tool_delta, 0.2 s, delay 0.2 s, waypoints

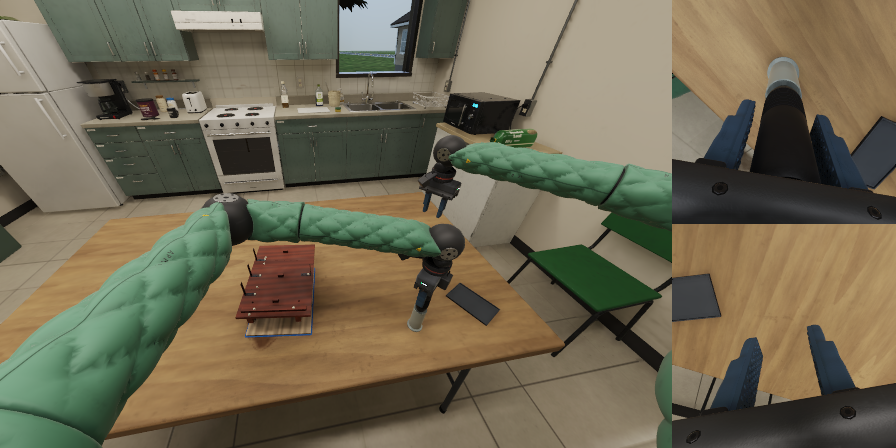R 330 448 674, 0 100 0, -70 0 72, 40. L 255 576 420, 0 100 0, 66 -1 75, 49. Base. Camera 1490, 0 60 80, 100 0 0

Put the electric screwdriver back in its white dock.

R500500500 L500500482500501500515 B500500500
